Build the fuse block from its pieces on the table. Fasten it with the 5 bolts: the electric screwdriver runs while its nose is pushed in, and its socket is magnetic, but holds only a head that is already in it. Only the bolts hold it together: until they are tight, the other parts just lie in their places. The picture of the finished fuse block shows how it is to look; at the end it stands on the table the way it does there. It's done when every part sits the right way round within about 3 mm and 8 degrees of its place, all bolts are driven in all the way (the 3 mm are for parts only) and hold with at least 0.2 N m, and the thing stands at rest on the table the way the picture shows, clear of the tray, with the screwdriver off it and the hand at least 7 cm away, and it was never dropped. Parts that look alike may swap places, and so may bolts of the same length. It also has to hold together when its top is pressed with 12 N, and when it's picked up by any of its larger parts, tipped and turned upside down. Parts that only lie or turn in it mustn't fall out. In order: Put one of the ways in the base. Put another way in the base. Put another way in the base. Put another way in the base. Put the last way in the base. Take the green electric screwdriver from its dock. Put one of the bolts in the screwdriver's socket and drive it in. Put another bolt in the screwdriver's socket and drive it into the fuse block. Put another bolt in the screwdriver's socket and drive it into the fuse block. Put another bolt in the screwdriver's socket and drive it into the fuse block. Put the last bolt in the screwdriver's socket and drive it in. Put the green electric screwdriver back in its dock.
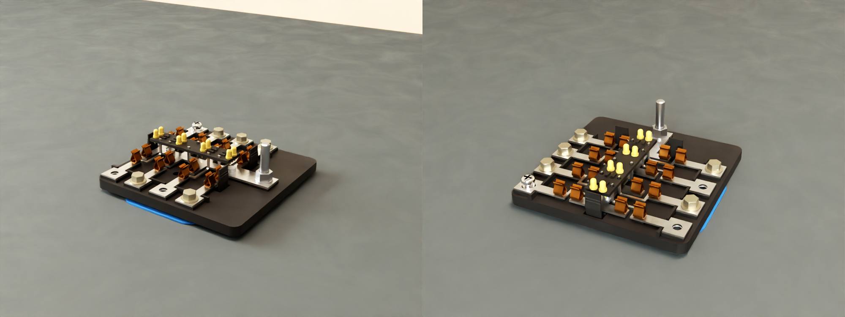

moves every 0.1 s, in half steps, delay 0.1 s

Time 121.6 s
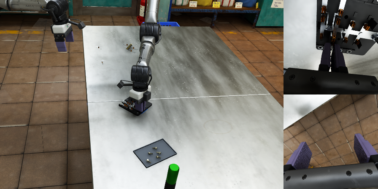C535 R431660562515599499488501401094e347618592 L522710519508599494560500580010e528652601

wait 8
L500498500
L500496500
L500494500
L500492500
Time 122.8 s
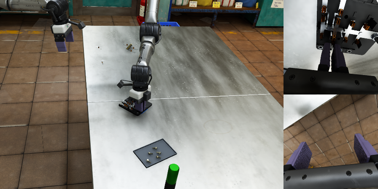C535 R431660562515599499488501401094e347618592 L522709519508599494560500580008e528652601

L500488500
L500486500
L500482500
L500480500
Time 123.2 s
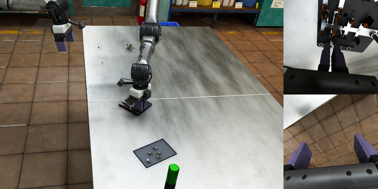C535 R431660562515599499488501401094e347618592 L522707519508599494560500580008e529653602

L500486500
L500494500
hold
hold
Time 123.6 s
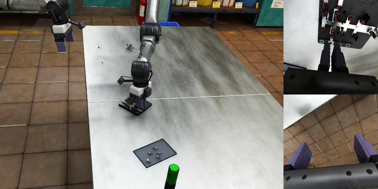C535 R431660562515599499488501401094e347618592 L522704519508599494560500580008e529653602

Le484502501
hold
hold
hold
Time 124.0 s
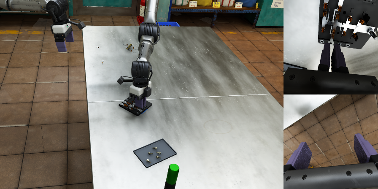C535 R431660562515599499488501401094e347618592 L521704519508599494560500580008e527653602

hold
hold
hold
hold
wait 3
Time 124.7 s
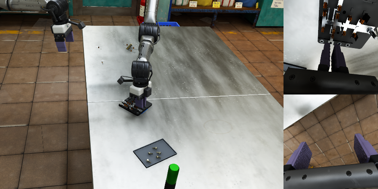C535 R431660562515599499488501401094e347618592 L522704519508599494560500580008e527653602

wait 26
R502502501500498500460 L500498500
R507508507500494500460 L502488501
R518518515500488500460 L504474508500504500500
R534532529500474500500 L510460524500514500500
R546544539502460501500 L521450544500530500540
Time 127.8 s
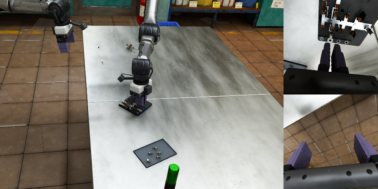C535 R435664565515599500498501400088e350621590 L522699520508599493563500578008e528656604

R556556552500440503460 L533448567500546500540
R563564556499424502460 L539446584498560499540
R568566560499414502460 L542448590500572497540
R568566560498410503460 L542448590500580497540
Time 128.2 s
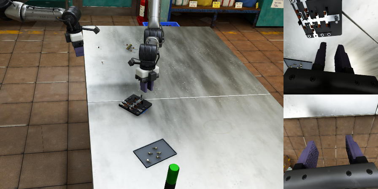C535 R445674575512599506539501408056e357628587 L528689533506599489584501554026e534664614

R567564557498406503464 L542448590498586499540
R566566556499408502500 L542448590500590500540e601512558
R565566558499412502500 L542450590500592500540e627492552
R563564556497422500500 L542450590500592500536e644474550
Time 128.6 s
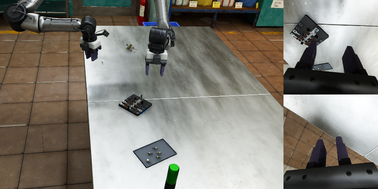C535 R460690588503599511590502457016e377640580 L538677554499599486599500488067e558669629

R558556550497438500500 L543450591499590502500e656452549
R545546541498456499500 L542448590499586502500e662428548
R529532528500472500500 L542448590499578502500e656408549
R517518517500484500500 L538452585500568503500e638400551
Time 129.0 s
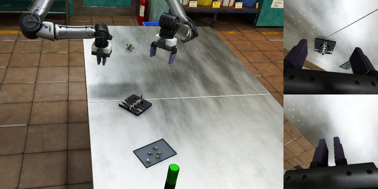C535 R469699596500599510599501489016e387645578 L545668570492599487579499438094e582661637

R507508507 L532456576500554503500e612402547
L527464563502540501500e586412541
L518476544502526501500e555436529
L510484527502514501500
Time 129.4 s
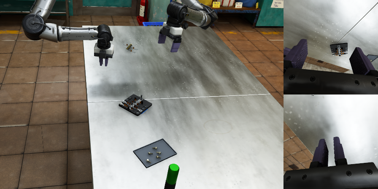C535 R471701598499599510600501494016e391647578 L551660584488599491553499415094e606642646

L504492512
L502498504502502501500
hold
L501500498
